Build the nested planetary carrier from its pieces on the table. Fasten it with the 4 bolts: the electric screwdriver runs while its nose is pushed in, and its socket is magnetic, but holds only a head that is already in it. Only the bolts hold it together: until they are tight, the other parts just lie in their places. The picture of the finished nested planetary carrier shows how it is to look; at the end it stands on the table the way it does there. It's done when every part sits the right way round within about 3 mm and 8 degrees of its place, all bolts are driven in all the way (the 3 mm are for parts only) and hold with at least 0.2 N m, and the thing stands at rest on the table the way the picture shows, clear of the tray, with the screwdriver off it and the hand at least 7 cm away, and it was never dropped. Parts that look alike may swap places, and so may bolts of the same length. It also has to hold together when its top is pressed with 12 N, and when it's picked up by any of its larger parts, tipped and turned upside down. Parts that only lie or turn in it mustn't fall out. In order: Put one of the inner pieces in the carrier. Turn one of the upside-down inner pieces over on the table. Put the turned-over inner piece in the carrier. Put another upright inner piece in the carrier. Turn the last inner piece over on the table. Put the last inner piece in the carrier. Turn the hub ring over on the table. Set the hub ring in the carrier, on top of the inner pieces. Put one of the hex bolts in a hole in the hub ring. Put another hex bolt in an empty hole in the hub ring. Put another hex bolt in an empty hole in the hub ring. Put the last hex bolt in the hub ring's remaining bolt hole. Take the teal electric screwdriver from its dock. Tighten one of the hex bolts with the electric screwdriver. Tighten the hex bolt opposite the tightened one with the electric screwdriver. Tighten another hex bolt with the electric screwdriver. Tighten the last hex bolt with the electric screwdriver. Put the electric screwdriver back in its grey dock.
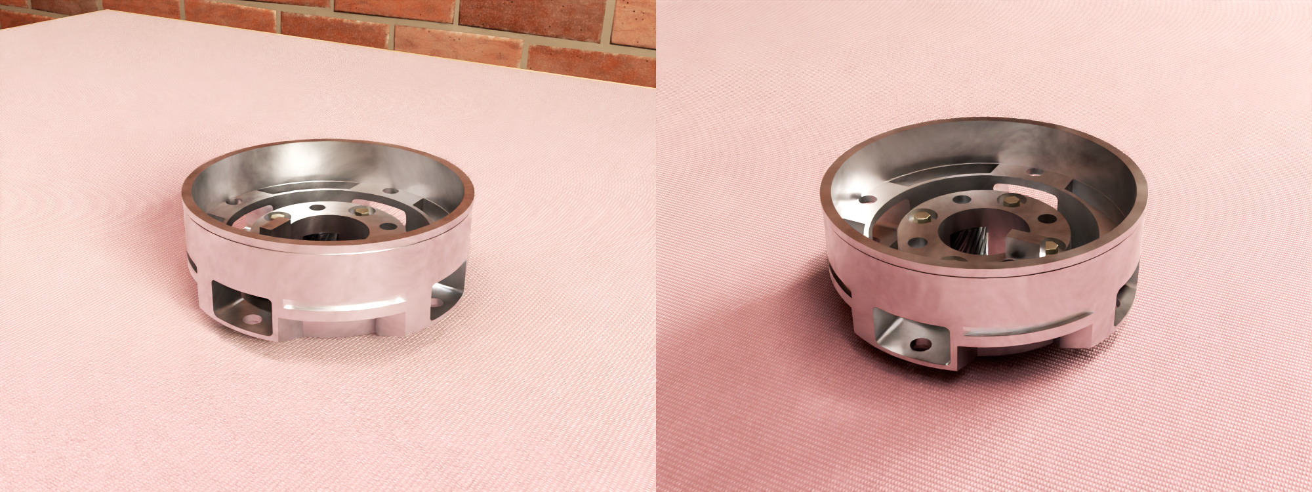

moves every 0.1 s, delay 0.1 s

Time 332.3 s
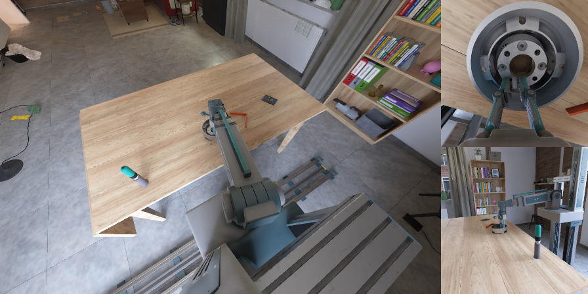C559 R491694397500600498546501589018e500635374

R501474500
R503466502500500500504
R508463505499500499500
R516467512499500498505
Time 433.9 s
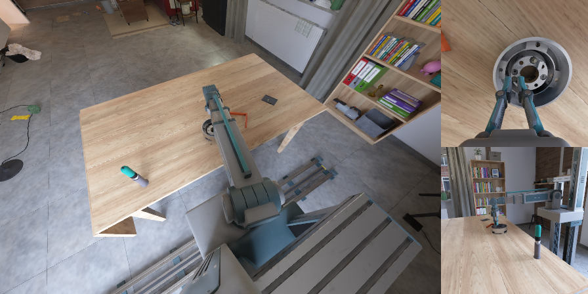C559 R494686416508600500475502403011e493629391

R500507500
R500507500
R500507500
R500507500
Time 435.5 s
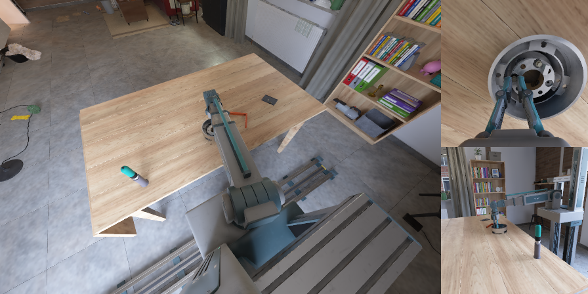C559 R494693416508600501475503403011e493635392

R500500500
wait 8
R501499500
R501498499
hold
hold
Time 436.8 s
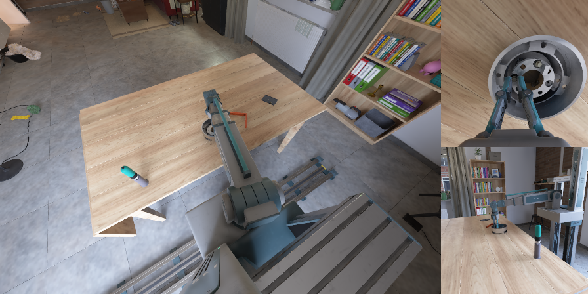C559 R494693416508600500475503403011e493635392

R500501499
hold
R500502500
R500503500
hold
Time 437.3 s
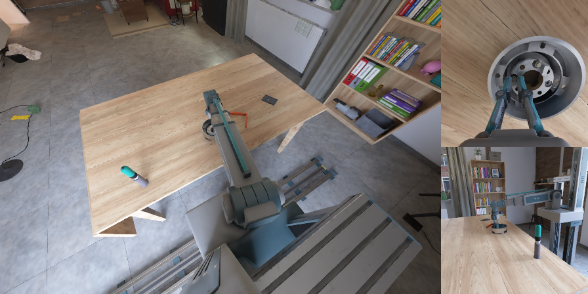C559 R494693416508600500475503403011e493635391

R500503500
hold
R500502500
hold
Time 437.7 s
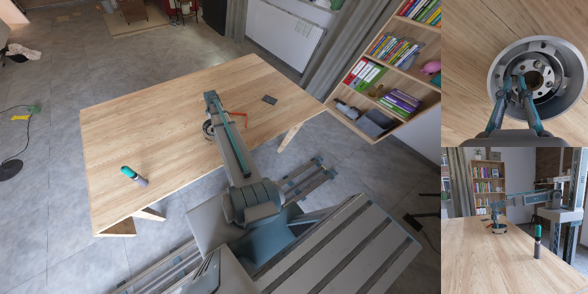C559 R494694416508600500475503403011e493636391

hold
hold
R500500500
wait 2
R500500500500500500514
R500500500500500500505
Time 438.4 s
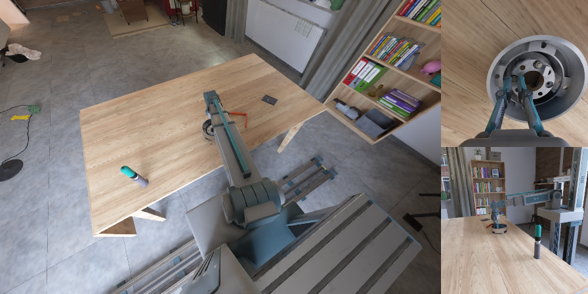C559 R494694416508600500475502403011e493636391

hold
hold
hold
hold
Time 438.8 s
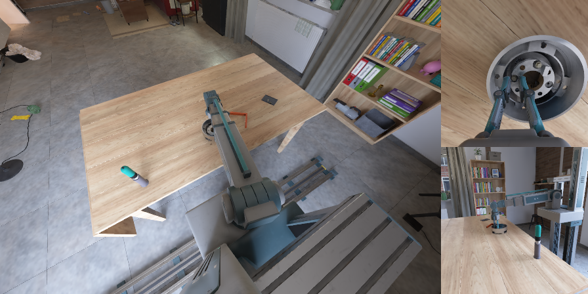C559 R494694416508600500475502403016e493636392

hold
hold
hold
hold
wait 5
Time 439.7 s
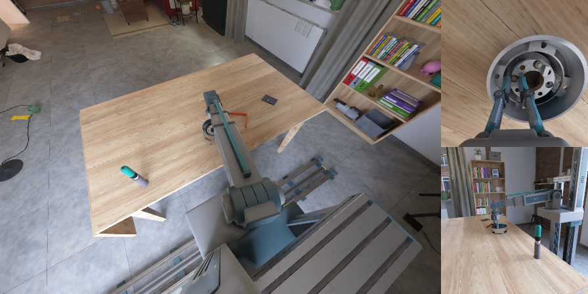C559 R494694416508600500475502403016e493636392

hold
hold
hold
hold
hold
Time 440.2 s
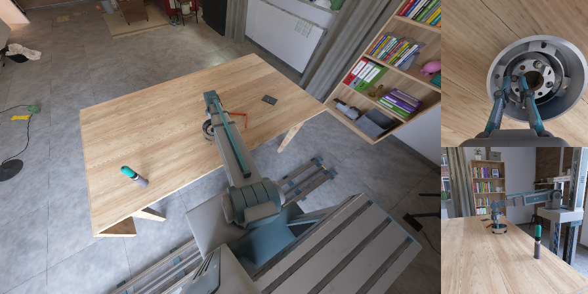C559 R494694416508600500475502403016e493636392

hold
hold
hold
hold
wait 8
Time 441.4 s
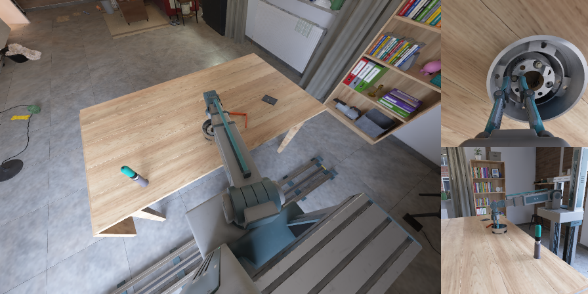C559 R494694416508600500475502403016e493636391

hold
hold
hold
hold
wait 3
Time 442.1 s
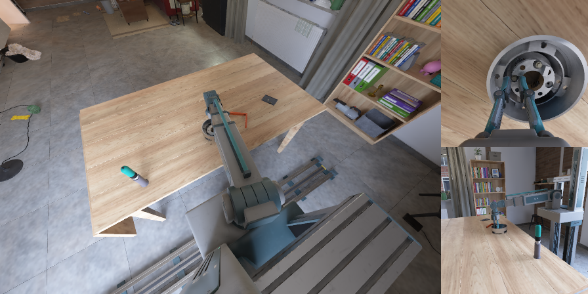C559 R494694416508600500475502403016e493636391

hold
hold
hold
hold
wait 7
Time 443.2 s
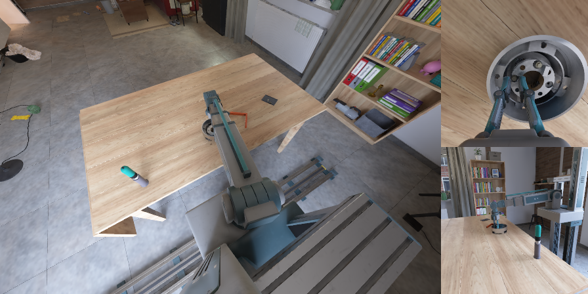C559 R494694416508600500475502403016e493636391

hold
R500497500
R500492500
R501480501
R501468501
R506461504500498500500
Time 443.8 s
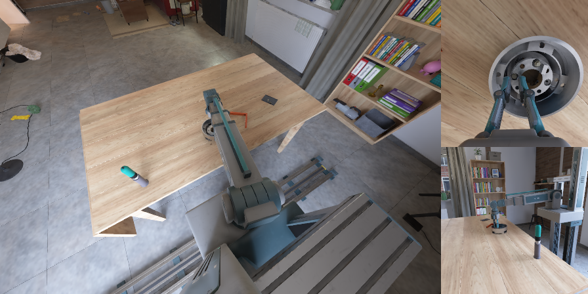C559 R494689416508600500475503403016e493631392

R512461509499495500500
R524470517499491501500
R535482525499486501500
R545492533499481501500
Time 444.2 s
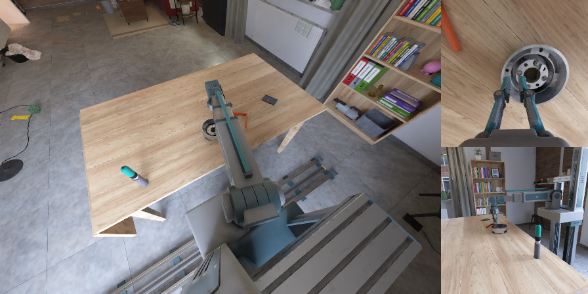C559 R500678421507600500483502402016e499623396

R552497537499478501500
R556499540498477502500
R559501540498476502500
R560501540499476502500
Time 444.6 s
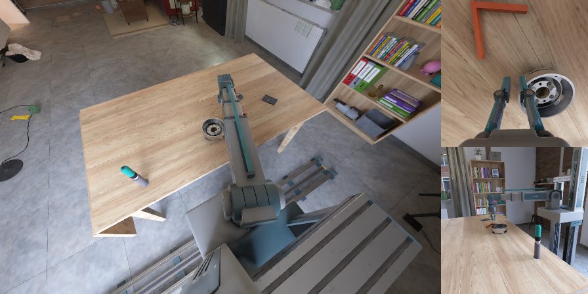C559 R516678434505600500507499400016e513622407

R560501539499476502500
R559501539500476501500
R558501540499476501500
R557500542499476501500
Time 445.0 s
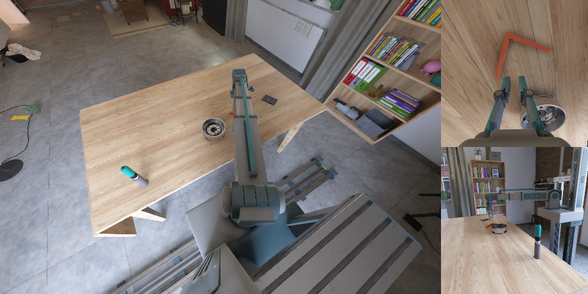C559 R534678447503600500534499406016e530623420

R557499543499476501500
R558499543500476502500
R558500542500476502500
R559502541500476501500
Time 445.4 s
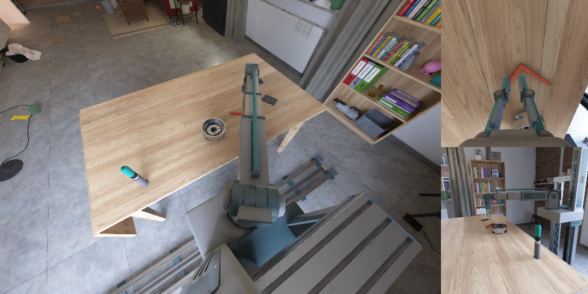C559 R552678461501600499557499418016e547622434

R559504541500476501500
R559508539500476501500
R559512538500476501500
R558516537500476501500
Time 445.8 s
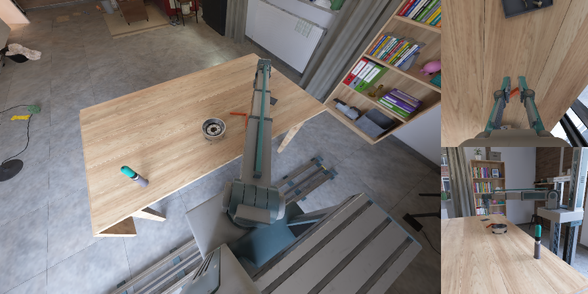C559 R570680474499600499577500436016e564624447

R556520537500475501500
R554524537500476501500
R553527537500476501500
R547527534501479501500
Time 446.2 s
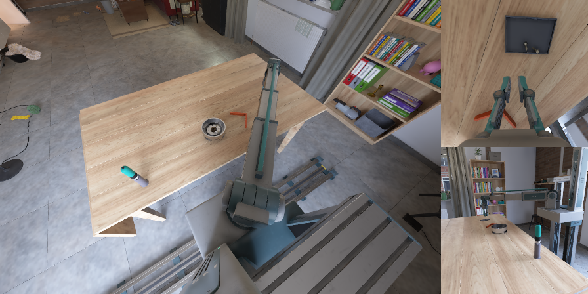C559 R586687485498600498591501459016e581630459

R539527528501482501500
R526524519501487501500
R515521511
R507514505
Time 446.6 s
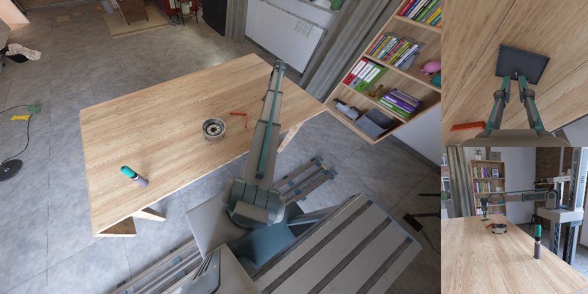C559 R596695493497600499597503475016e591638467

hold
hold
R500502500
hold
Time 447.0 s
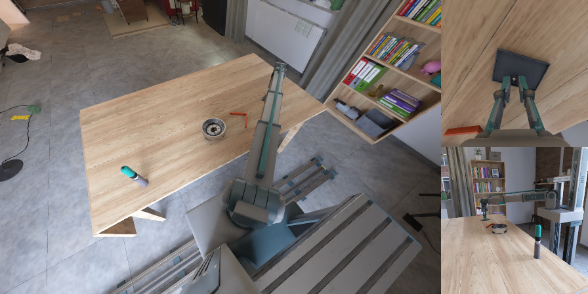C559 R597697493497600499597503475016e591639467

hold
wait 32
R500503500
R500505500
R500507500
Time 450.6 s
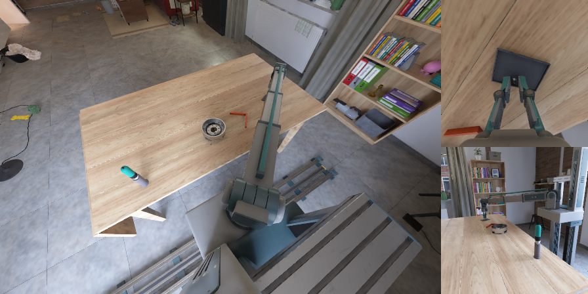C559 R597698493497600499597503475016e591640467

R500507501
R500507501500499500500
R500507501
R500507501
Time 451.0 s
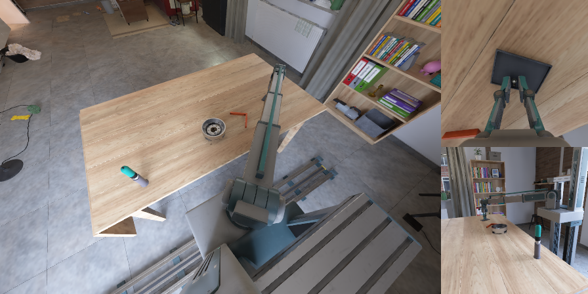C559 R597700493497600499597503476016e591642467

R500507500
R500506500
R500506500
hold
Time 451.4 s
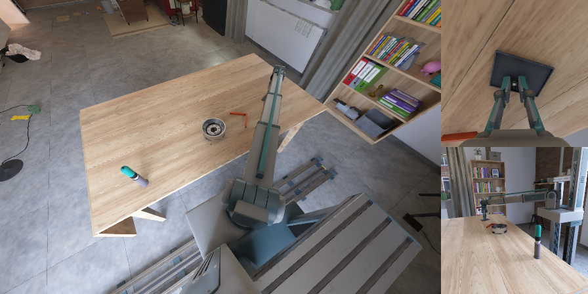C559 R597702493497600499597503476016e591644467

R500504500
R500503500
R500503500
R500503500
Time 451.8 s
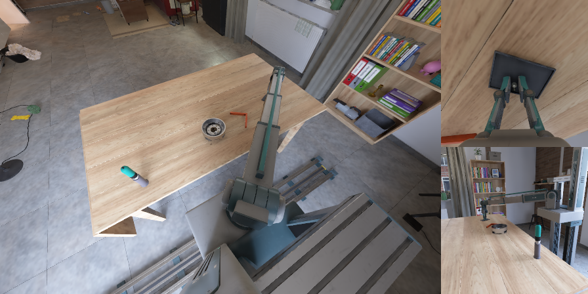C559 R597704493497600499597503476016e591645467

R500504500
R500504500
R500500500500500500492
R500500500500500500492
R500500500500500500492
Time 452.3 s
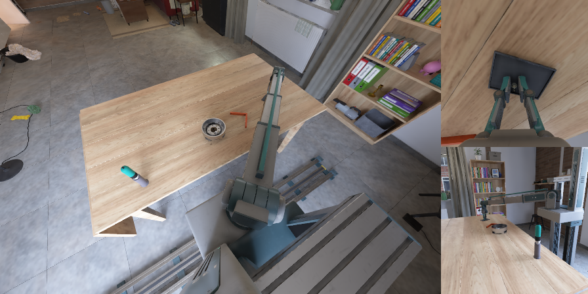C559 R597704493497600499597503476015e591645468

R500500500500500500494
R500500500500500500495
R500500500500500500495
hold
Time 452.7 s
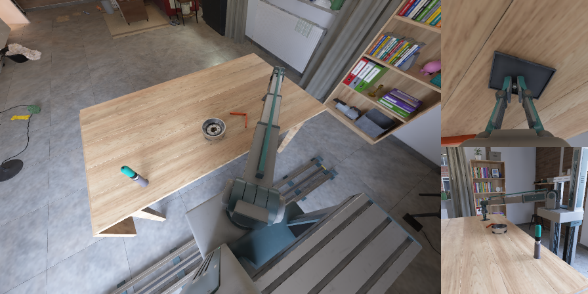C559 R597704493497600499597503476011e591645467

R500499500
R500495500
R500492500500502500500
R500493500500504500500
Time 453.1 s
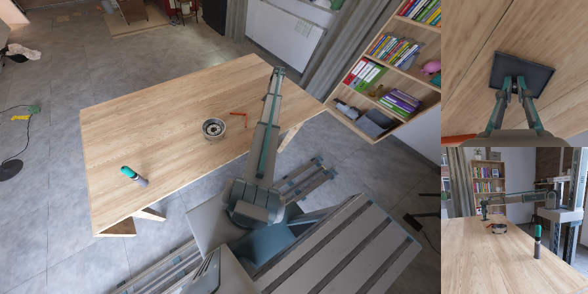C559 R597703493497600499597503476011e591644467

R500495500500508500500
R501498500500512500500
R501499501500517500500
R501499501500520500500
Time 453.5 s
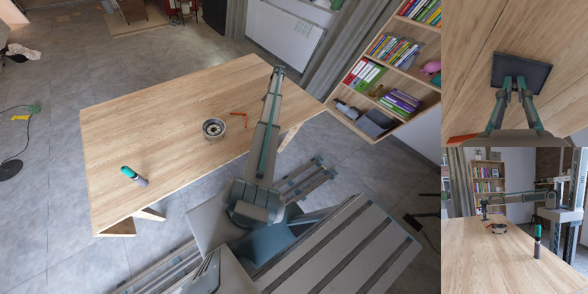C559 R597702493497600499594503465011e591643467

R501499501500523500500
R501500501500524500500
R501500501500524500500
R501500501500524500500
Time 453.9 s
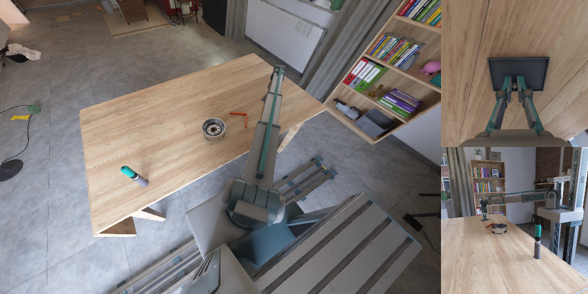C559 R598701494497600500581503442011e592643468

R501500500500524500500
R501500500500524500500
R501500500500524500500
R501500500500524500500
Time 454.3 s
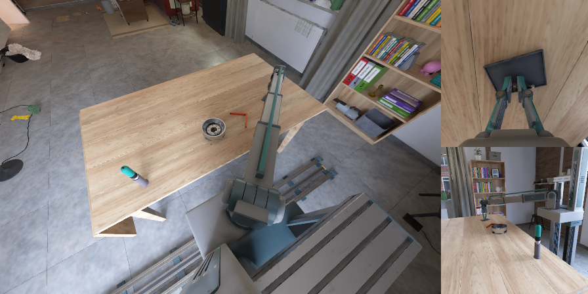C559 R599701494497600501563503423011e592643468

R501500500500525500500
R501500500500525500500
R500500501500525500500
R500500501500524500500
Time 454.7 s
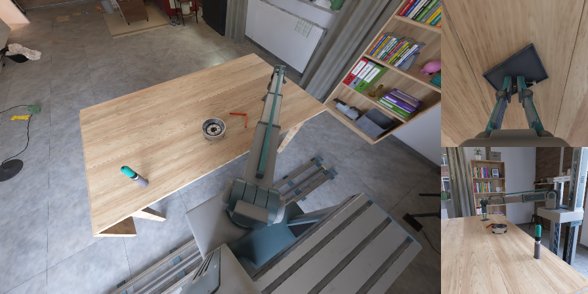C559 R600701494497600502540502408011e592643468

R500500501500524500500
R501500500500524500500
R501500500500524500500
R501500501500524500500
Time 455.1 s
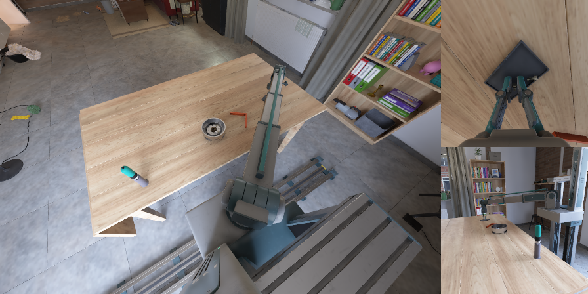C559 R601701494498600502514502401011e592643468

R501499501500524500500
R501499501500523500500
R501500500500521500500
R501501500500517500500
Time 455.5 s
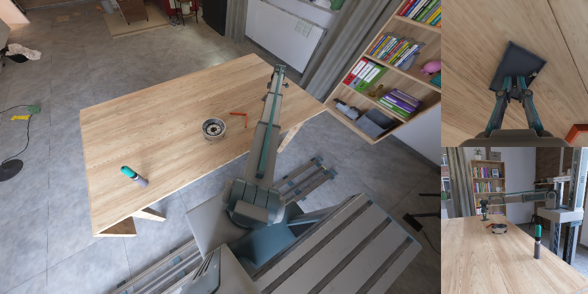C559 R602701494499600503488502401011e592643468

R501503500500512500500
R500506500500508500500
R500508500500504500515
R500507500500502500505
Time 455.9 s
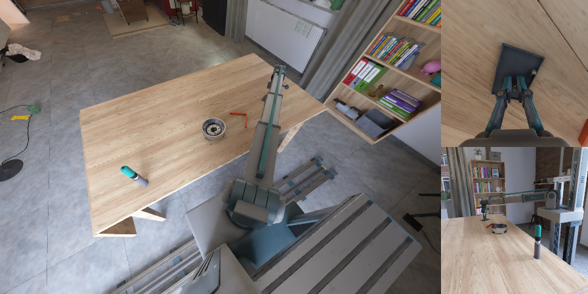C559 R603703494499600503477502403011e592644468

hold
hold
hold
hold
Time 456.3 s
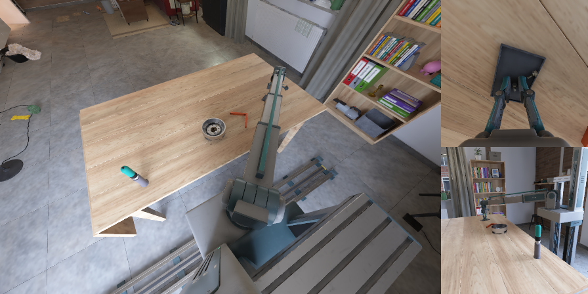C559 R603704494499600503476502403016e593645468

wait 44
R500496500
R500492500
R500487500501500502500
R500485500502500505500
R500487500503500509500
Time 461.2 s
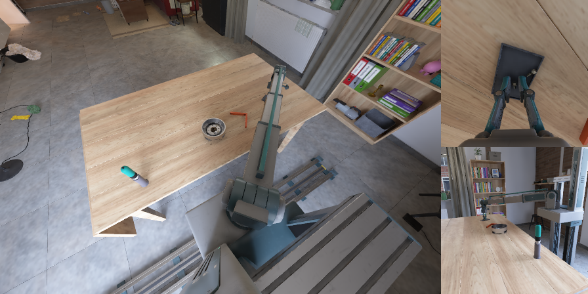C559 R603701494497600504476503403016e593642468

R500492500504500513500
R500498500505500517500
R500501500506500520500
R500501500506500522500
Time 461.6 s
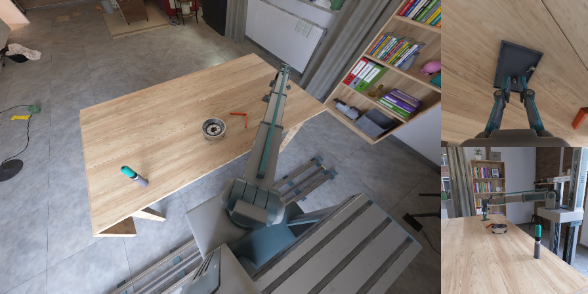C559 R603699494481598508476503403016e602642466

R500500500507500523500
R500500500507500524500
R500500500507501524504
R500500500507501524500
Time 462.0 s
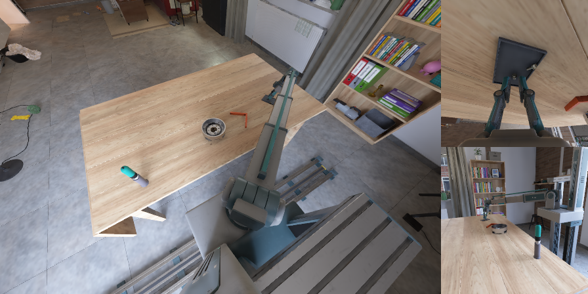C559 R603700494457589515475504403016e614646462

R500501500507500524500
R500500500507500524500
R501500500507500524497
R501500500507500524500
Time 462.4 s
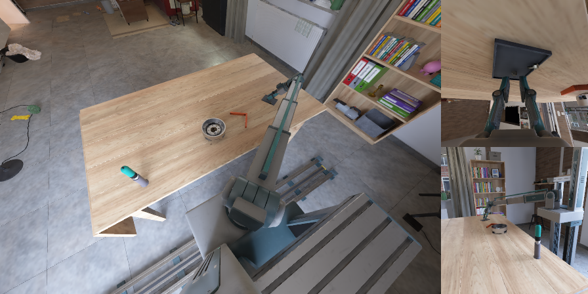C559 R603701494435573521473504404019e625654460

R501500500507500524500
R501500500506500522500
R501499500505500519500
R500500500504500514500
